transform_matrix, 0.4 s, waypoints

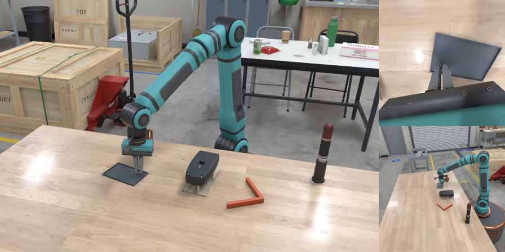R 572 -284 24, 0 0 -100, 19 -98 0, 6. Camera 1648 191 787, -87 -23 -44, -26 97 1
matrix: 0.982 0.191 0.000 0.572 0.191 -0.981 0.001 -0.284 0.000 -0.001 -1.000 0.024; gripper: 0.006

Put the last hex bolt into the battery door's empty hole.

matrix: 0.844 0.498 -0.197 0.557 0.476 -0.866 -0.150 -0.241 -0.246 0.033 -0.969 0.095; gripper: 0.000
